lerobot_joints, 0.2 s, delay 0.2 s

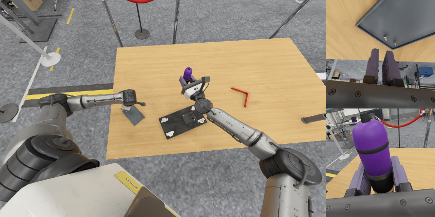R joints 70 18 -97 93 -56 -23 -52, 562 133 1052, 50 87 3, 87 -50 0, 36. L joints 8 60 -41 117 39 -103 157, 306 411 815, -17 39 -90, -92 -39 0, 11. Torso joints 392. Base. Head 34 68. Camera 207 32 1515, 30 20 -93, 56 -83 0
{"right_j1.pos": 70.5, "right_j2.pos": 18.1, "right_j3.pos": -97.4, "right_j4.pos": 93.1, "right_j5.pos": -55.8, "right_j6.pos": -22.5, "right_j7.pos": -52.1, "right_grip.pos": 38, "left_j1.pos": 7.9, "left_j2.pos": 59.8, "left_j3.pos": -40.6, "left_j4.pos": 117.0, "left_j5.pos": 39.2, "left_j6.pos": -103.3, "left_j7.pos": 156.8, "left_grip.pos": 11, "t1.pos": 392.1, "forward.pos": 0.0, "left.pos": 0.0, "turn_left.pos": 0.0, "pan.pos": 33.9, "tilt.pos": 68.5}

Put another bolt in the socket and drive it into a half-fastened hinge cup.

{"right_j1.pos": 70.6, "right_j2.pos": 18.1, "right_j3.pos": -97.4, "right_j4.pos": 93.1, "right_j5.pos": -55.7, "right_j6.pos": -22.6, "right_j7.pos": -52.2, "right_grip.pos": 0, "left_j1.pos": 6.4, "left_j2.pos": 58.0, "left_j3.pos": -40.1, "left_j4.pos": 114.9, "left_j5.pos": 36.6, "left_j6.pos": -102.6, "left_j7.pos": 155.9, "left_grip.pos": 11, "t1.pos": 392.1, "forward.pos": 0.0, "left.pos": 0.1, "turn_left.pos": 0.0, "pan.pos": 33.9, "tilt.pos": 68.5}
